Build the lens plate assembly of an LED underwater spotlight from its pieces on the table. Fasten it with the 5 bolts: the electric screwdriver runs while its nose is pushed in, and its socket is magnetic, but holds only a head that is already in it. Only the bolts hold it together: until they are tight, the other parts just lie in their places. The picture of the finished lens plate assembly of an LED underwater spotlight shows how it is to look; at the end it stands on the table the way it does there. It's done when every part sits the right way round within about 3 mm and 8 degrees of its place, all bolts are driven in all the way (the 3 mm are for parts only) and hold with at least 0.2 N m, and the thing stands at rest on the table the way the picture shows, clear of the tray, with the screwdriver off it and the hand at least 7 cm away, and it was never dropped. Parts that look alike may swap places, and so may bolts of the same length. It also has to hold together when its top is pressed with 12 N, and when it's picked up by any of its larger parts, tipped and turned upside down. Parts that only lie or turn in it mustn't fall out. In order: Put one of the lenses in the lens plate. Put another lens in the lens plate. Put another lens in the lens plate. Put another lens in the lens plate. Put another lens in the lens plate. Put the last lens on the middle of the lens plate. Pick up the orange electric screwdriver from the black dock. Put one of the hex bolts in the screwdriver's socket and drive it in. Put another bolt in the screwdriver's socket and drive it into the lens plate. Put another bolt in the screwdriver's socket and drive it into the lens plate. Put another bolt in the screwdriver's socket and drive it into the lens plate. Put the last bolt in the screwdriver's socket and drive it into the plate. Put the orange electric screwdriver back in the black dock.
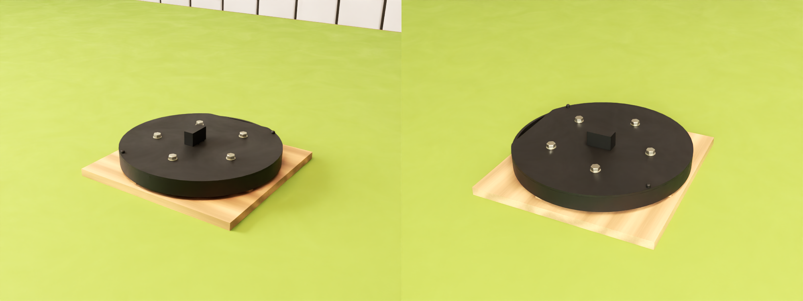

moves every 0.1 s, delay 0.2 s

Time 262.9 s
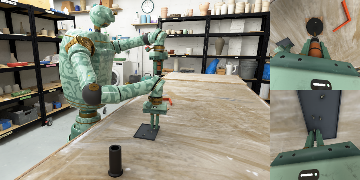C513 R524595452500600500403500523010e458544424 L535536523500600500582500557032e525480595

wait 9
R499501500
R499500500
R499499500
hold
hold
R499499500500500500490
hold
hold
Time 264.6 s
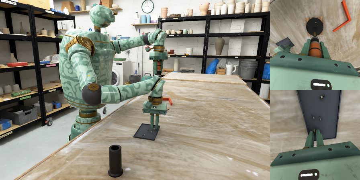C513 R524595452500600500403500523010e458544423 L535536522500600500582500557032e525480595

R500500500
hold
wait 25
R499498500
R499496500
R501493500498498498500
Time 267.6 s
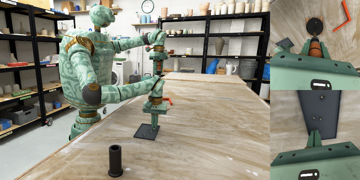C513 R524595452500600500403500523002e458544424 L535536522500600500582500557032e525480595

R503489501495494495500
R507486505491488490500e499503501
R510484510487482485500
R512484518484476482500
R513484527483472480500
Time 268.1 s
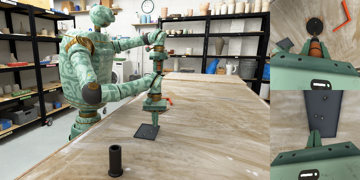C513 R526591453508599493401509513002e457544423 L535536522500600500582500557032e525480595

R514484536483471480500
R513485543483470480500
R511487547483470481500
R509489550484470481500
R508491551484470481500
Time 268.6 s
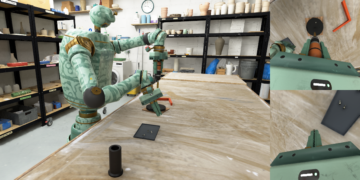C513 R533582468548585479417537459002e458549428 L535536522500600500582500557032e525480595

R505494551484470481500
R502495551483471481500
R500496550483471481500
R497497549482471480500
R494497546482472479500e515492502
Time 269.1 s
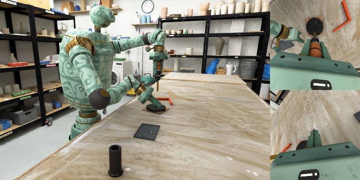C513 R537578495582557492466536413002e462552434 L535536522500600500582500557032e525480595

R493497542483474480500
R495497535485478483500
R498498526489483487500
R501499517493490492500
R503500508497496496500
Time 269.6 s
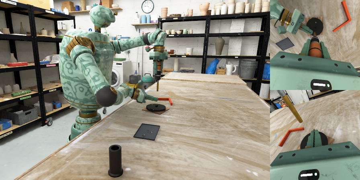C513 R535576518594528521520508402002e469549436 L535536522500600500582500557032e525480595

R502500503499498498500
hold
hold
hold
hold
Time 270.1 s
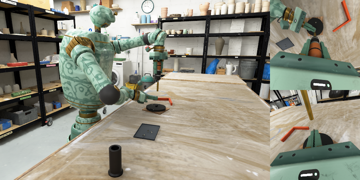C513 R535576523593521529530500405002e472548437 L535536522500600500582500557032e525480595

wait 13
L499500500
L499503500
L499508501
L498511501
L498513501
L499510500
